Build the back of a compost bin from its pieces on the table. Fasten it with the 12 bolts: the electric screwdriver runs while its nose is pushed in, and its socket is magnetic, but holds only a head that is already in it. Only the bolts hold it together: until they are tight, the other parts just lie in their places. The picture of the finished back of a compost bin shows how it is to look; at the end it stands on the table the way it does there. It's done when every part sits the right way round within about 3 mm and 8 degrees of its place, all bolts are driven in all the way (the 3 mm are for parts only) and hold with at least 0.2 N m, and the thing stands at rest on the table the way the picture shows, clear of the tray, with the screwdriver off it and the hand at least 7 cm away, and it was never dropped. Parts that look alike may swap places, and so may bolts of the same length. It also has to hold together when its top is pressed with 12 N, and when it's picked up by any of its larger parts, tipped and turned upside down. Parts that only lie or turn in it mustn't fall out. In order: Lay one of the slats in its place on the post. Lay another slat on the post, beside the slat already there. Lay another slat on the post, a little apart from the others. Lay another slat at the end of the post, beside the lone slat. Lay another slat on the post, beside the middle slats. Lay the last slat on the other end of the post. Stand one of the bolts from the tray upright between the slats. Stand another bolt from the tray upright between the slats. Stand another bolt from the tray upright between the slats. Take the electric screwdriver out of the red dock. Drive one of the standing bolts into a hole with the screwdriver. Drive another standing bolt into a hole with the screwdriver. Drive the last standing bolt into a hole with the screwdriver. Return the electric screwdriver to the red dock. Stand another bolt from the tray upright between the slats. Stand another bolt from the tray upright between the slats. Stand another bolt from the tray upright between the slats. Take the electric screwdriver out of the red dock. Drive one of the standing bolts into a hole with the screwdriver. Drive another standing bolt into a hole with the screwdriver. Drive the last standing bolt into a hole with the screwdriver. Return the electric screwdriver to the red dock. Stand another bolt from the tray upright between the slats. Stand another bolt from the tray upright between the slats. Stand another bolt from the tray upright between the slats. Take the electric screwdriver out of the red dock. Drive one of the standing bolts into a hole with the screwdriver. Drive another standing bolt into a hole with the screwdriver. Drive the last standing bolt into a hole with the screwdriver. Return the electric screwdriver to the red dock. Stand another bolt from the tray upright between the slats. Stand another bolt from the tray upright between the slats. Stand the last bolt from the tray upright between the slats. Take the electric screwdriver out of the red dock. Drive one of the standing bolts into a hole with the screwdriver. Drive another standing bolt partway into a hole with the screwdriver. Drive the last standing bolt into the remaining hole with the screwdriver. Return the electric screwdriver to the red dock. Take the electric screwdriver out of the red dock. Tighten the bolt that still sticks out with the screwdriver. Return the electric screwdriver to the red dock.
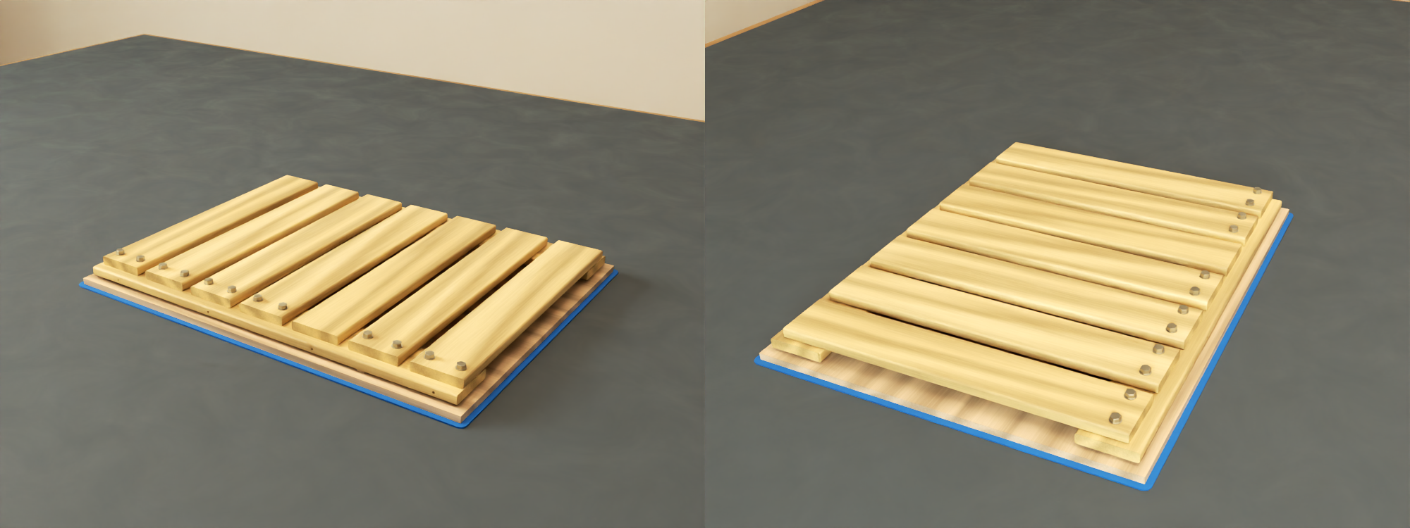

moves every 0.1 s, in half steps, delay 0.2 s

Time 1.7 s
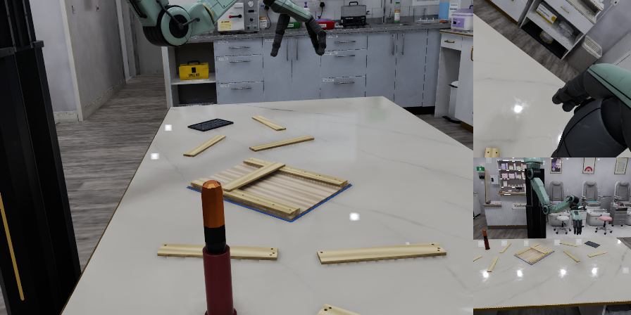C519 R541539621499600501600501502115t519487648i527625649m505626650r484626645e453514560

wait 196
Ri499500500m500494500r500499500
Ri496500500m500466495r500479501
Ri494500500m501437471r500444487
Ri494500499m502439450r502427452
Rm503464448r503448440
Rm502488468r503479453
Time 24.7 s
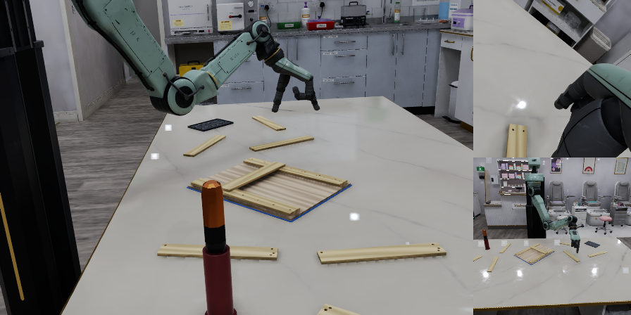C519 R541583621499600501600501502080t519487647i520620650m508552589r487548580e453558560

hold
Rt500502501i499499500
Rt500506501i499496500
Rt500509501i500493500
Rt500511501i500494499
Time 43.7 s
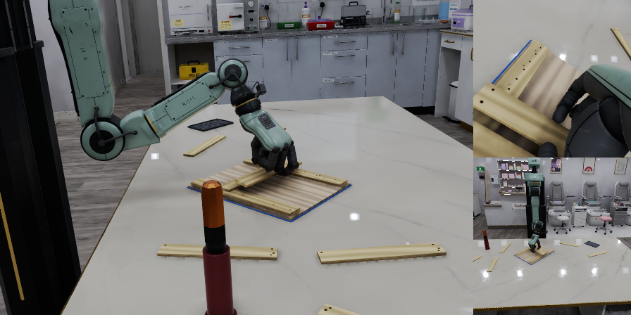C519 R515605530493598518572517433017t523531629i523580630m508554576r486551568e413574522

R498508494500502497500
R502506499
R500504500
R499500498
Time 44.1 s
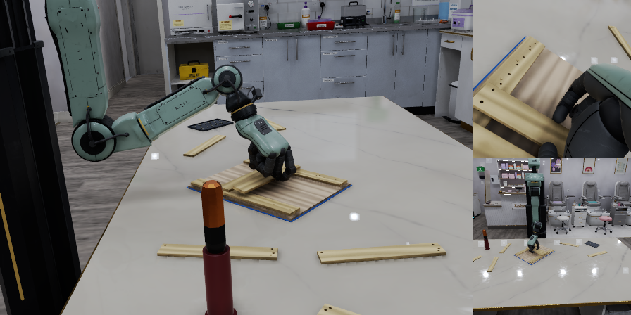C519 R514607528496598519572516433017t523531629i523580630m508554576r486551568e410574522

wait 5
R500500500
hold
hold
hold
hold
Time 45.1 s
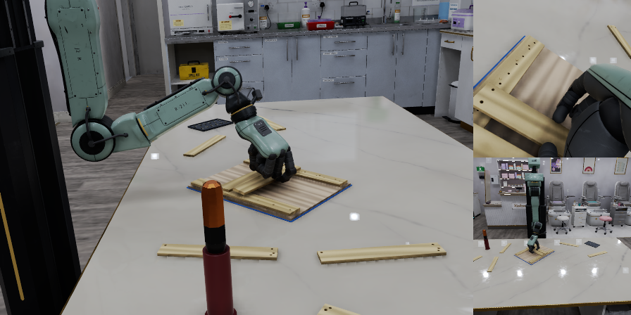C519 R514607527496598519572516433017t523531629i523580630m508554576r486551568e410574522

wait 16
R500500500503498500500
hold
R499500498503500500500
hold
hold
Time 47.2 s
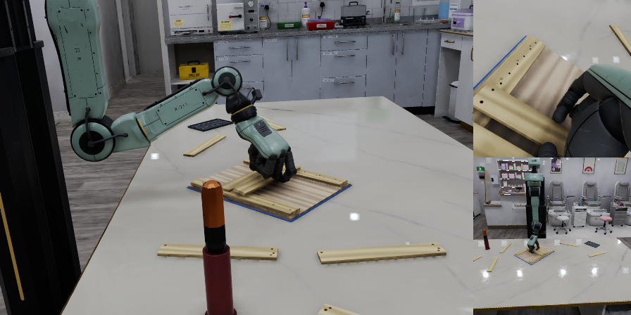C519 R514607527496598521573517434017t523531629i523580630m508554576r486551568e410574522

Rt499507497
hold
R502502499i501493497
hold
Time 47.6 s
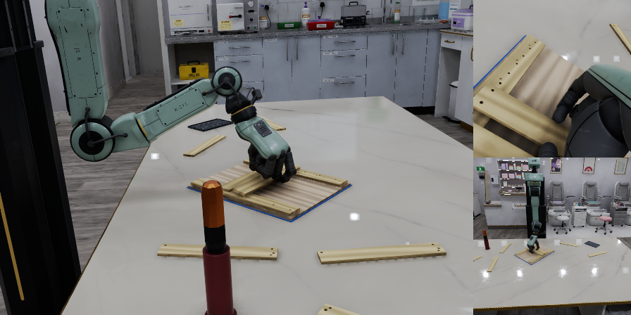C519 R514607527496598521573517434017t522531629i523581630m508554576r486551568e410574522

R500500500t501506498
hold
hold
hold
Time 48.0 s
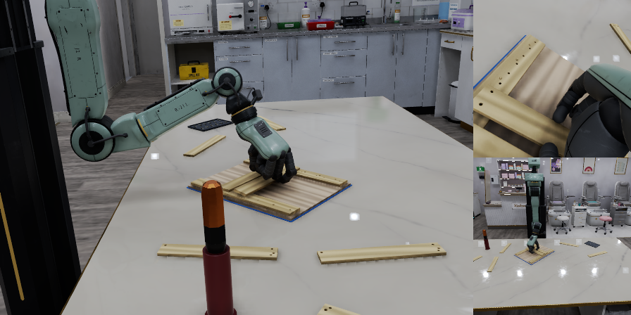C519 R514607527496598521573517434017t522531629i523581630m508554576r486551568e410574522

hold
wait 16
R501498502497502500500
hold
R498498501497502500500
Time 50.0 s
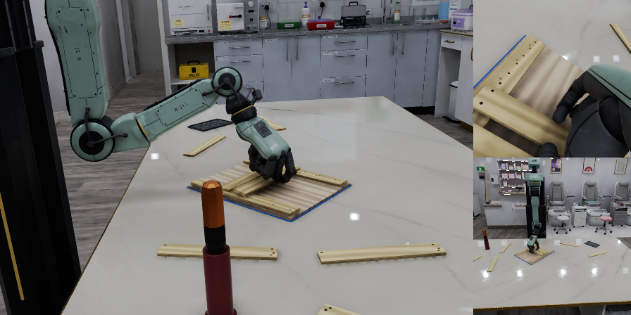C519 R514607527496598520572516433017t522531629i523581630m508554576r486551568e410574522

R500498500497502500500
hold
R501500502
hold
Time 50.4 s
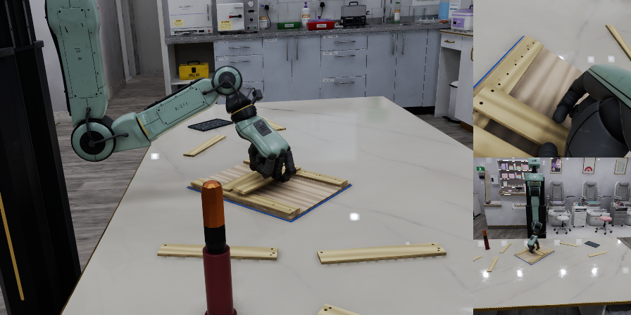C519 R514607527497598518572515432017t522531629i523581630m508554576r486551568e410574522

R498500501
hold
R500500500
hold
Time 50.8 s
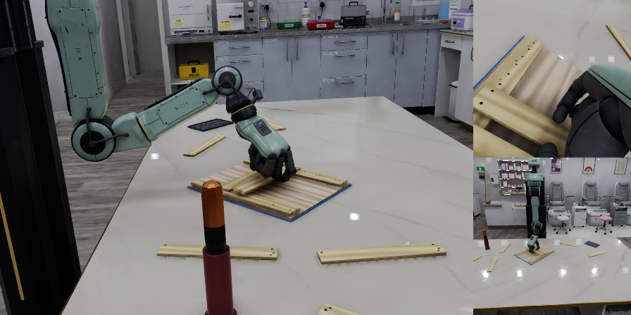C519 R514607527497598518572515432017t522531629i523581630m508554576r486551568e410574522

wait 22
R500504500
R500508500e500510500
R500508500
Rt500507497i501493498
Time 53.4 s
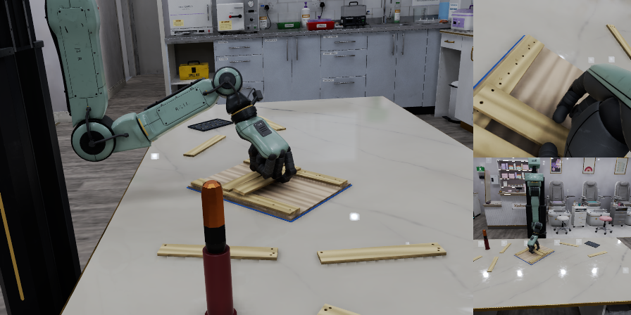C519 R514608527497598518572515432017t522530629i523580630m508554576r486551568e410575522

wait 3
Ri501494498
hold
Rt500506497
Rt500503499i500497500
Rt500499500i500500501
Ri500501500
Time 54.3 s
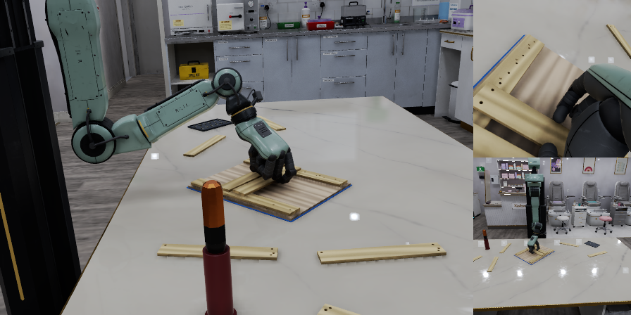C519 R514608527497598518572515432018t522530629i523580630m508554576r486551568e410575522

Rt500499500
Rt500498500i500502499
Rt500499500i500501500
Rt500498500i500502500
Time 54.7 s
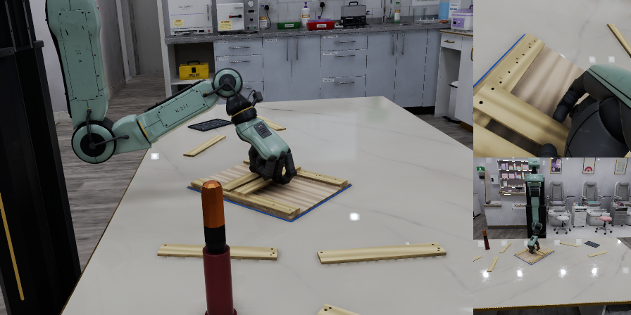C519 R514609527497598518572515432020t522529629i523582630m508554576r486551568e410575522

Ri500501500
R498498501t500494500i499504500m500500501r500499501
R495494504t500497500i499501500m500499506r500498505
R495494506t500494500i499504501m500499507r500499506
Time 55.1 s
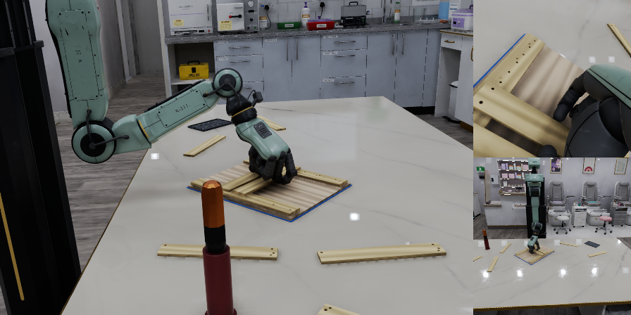C519 R514608528497598518572515432023t522527629i523584630m508554576r486551568e410575522

R495494506t500497500i500505501m500500507r501498507
R494496505t500498499m500500507r501499506
R495498504i500503500m500500506r500499505
R495500504t500501500
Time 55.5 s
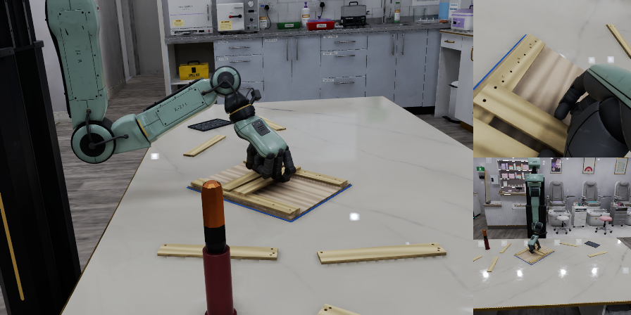C519 R513607529497598518572515432030t522522629i522589631m508553585r487549576e410575522

R495500504m500500502r500500502
R497500502
R498498501
R502496499
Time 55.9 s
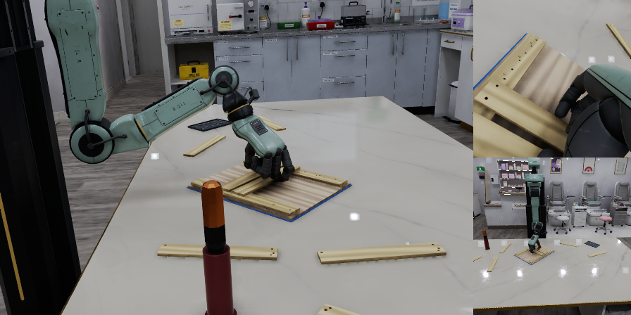C519 R512607529497598518572515432030t522523629i522590630m508552589r487549579e409575522

R507492492
R513488490
R516484495
R518480501
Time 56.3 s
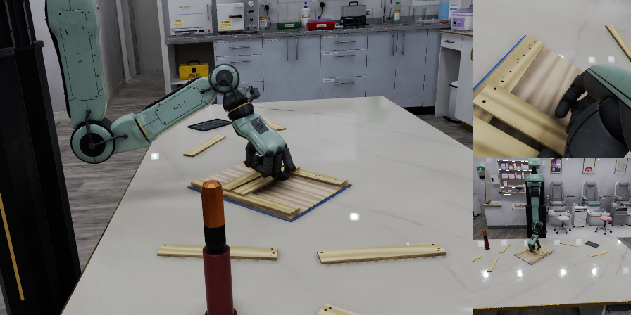C519 R514605528497598518572515432029t522523629i522590630m508552589r487549579e411575522

R519474505
R514480505
hold
hold
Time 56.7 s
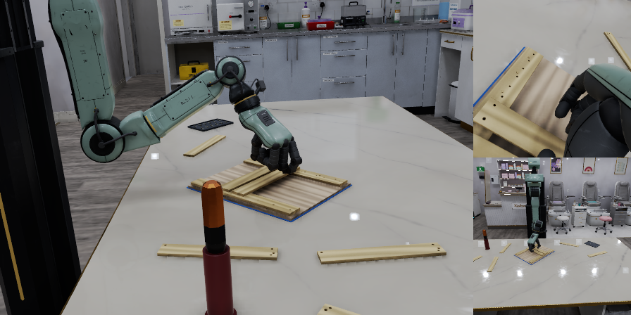C519 R517601529497598518572515432029t522523629i522590630m508552589r487549579e416575523

R500500500
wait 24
R502500503498500501500
R511504517498498504500
R518508534496498508500
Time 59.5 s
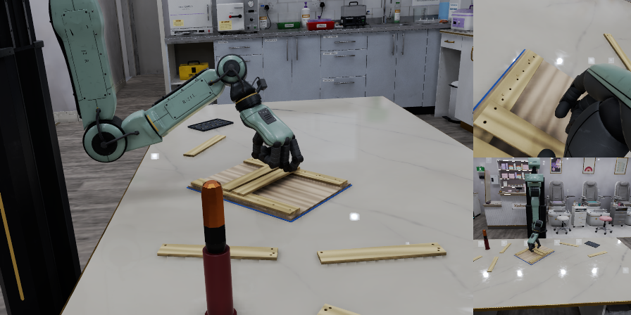C519 R517601529496598518572515432029t522523629i522590630m508552589r487549579e417575523

R524510545493496510500
R523512543496494511500
R515512529498496507500
R505510514
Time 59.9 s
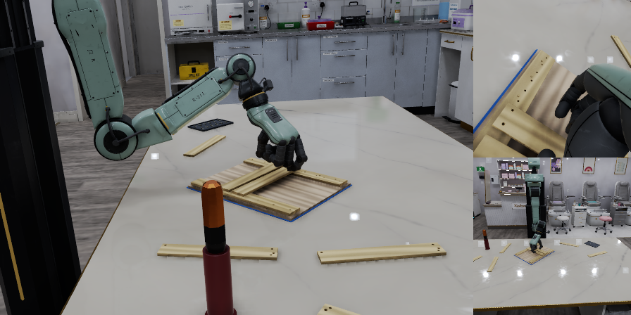C519 R521603537490598514572517433029t522523629i522590630m508552589r487549579e426574526

R501512504500500500500
R501512502
R500510503
R497506502
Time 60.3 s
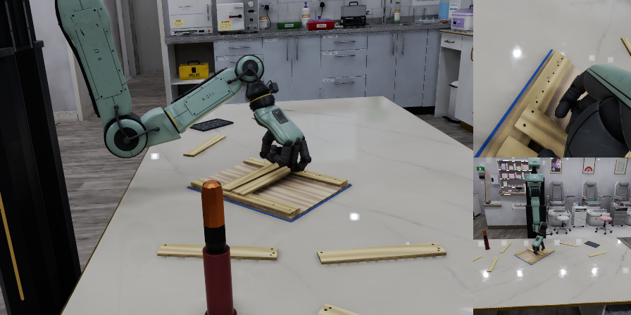C519 R522605539487598513572518434029t522523629i522590630m508552589r487549579e427574526

R497502502
hold
R498500501
R497500502
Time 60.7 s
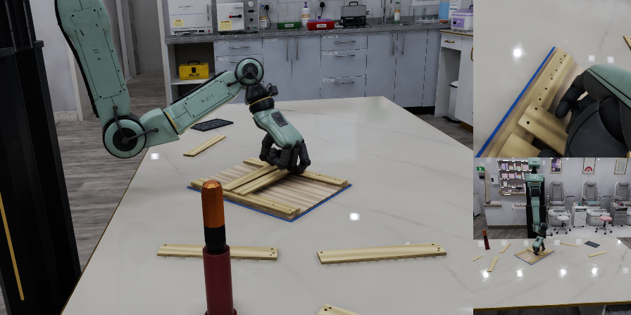C519 R522606540488598513573518434029t522523629i522590630m508552589r487549579e426574526

R497500502
R498498504
R500494503
R502488499
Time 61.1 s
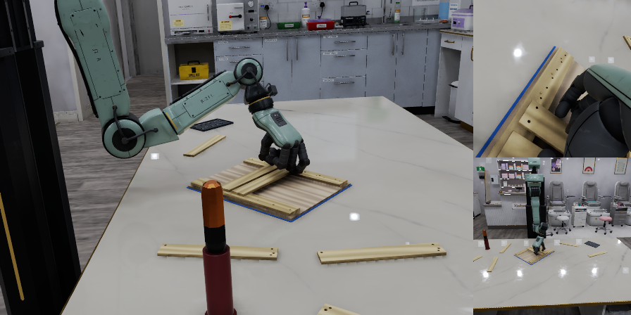C519 R522606540488598513573518434029t522523629i522590630m508552589r487549579e426574526

R498488494499500498500
R493488488495500496500
R484484472490500490500
R477484460486500485500
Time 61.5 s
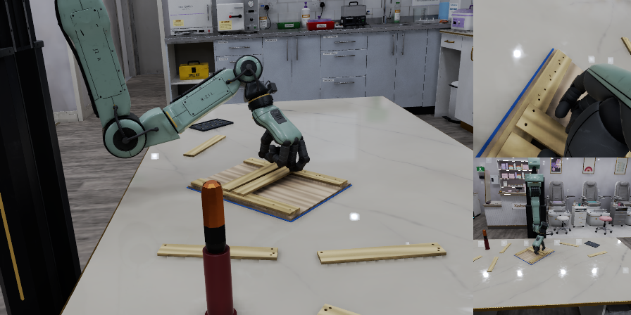C519 R521604540489599512573517433029t522523629i522590630m508552589r487549579e425574526

R477486460486500485500
R483490471489500488500
R491494484
R498500497499500498500
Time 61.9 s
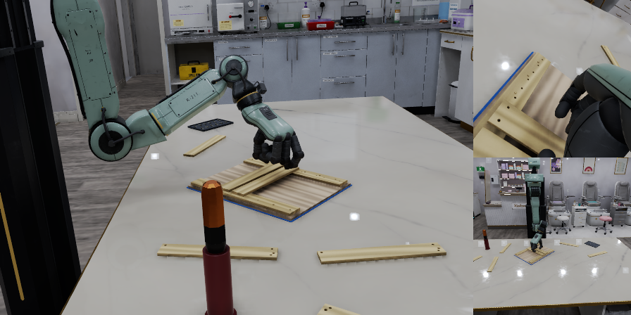C519 R517601531498600503574503433029t522523629i522590630m508552589r487549579e415575523

hold
R500500500
hold
hold
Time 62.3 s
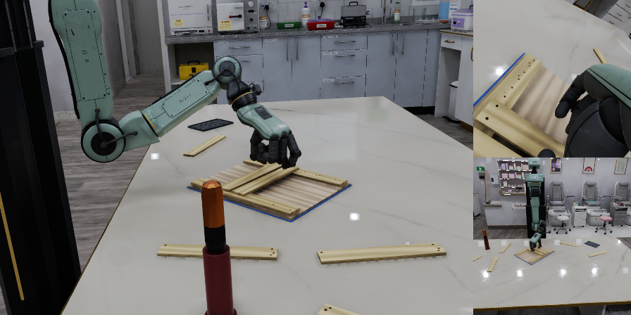C519 R517601530500600502574501433029t522523629i522590630m508552589r487549579e414575523

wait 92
R500488500
R502476499
R511474482500506500500
R523480460500512500500
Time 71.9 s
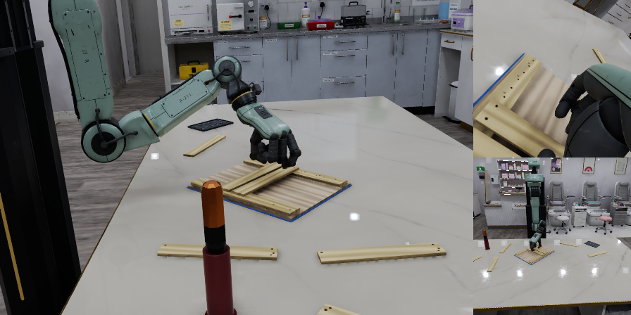C519 R517599530500600502574501433029t522523629i522590630m508552589r487549579e415575523

R536490438500516500500
R547498419498520501500
R549502410498522501500
R550504407499524498500
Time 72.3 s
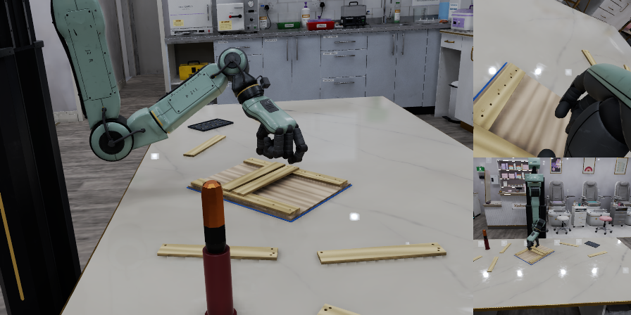C519 R523595520500600502567501426030t522523629i522590630m508552589r487549579e424575524

R550502407499524498500
R552500410497524500500
R552500410497524500500
R549500410499524498500
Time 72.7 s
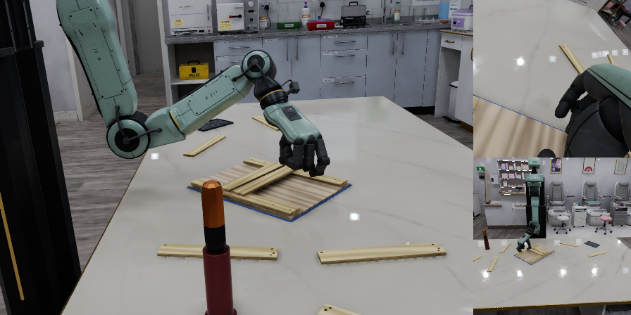C519 R534596499500600503552502415030t522523629i522590630m508552589r487549579e437572521

R548498411499524498500
R547498409497524500500
R547502409497524500500
R548504411499524498500
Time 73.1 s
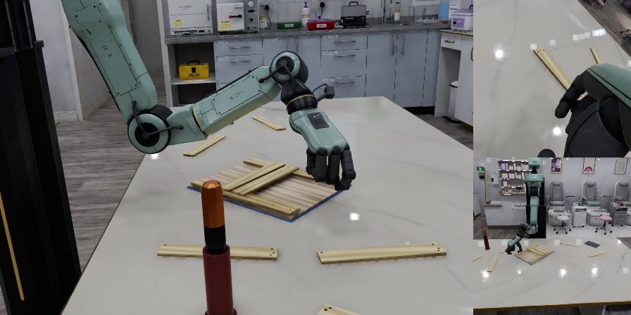C519 R545596479500600502536502407030t522523629i522590630m508552589r487549579e452567515

R548508411499522498500
R546514412496522498500
R544518416496522498500
R543520422499522498500
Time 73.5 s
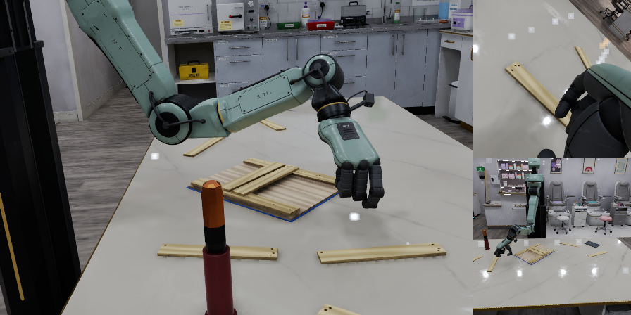C519 R556597458500600502519502402030t522523629i522590630m508552589r487549579e466559507

R536518438499518498500
R525512456499512498500
R513506478
R504502492
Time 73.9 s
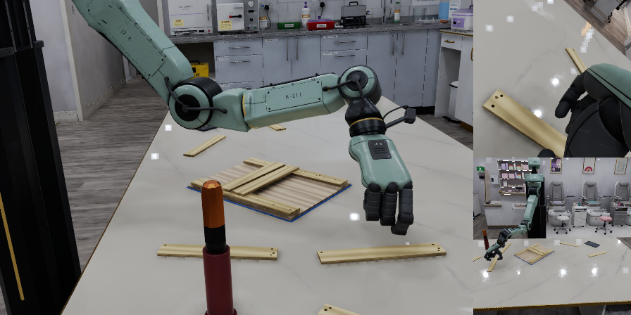C519 R564602442500600502504502400030t522523629i522590630m508552589r487549579e477549499

hold
hold
hold
hold
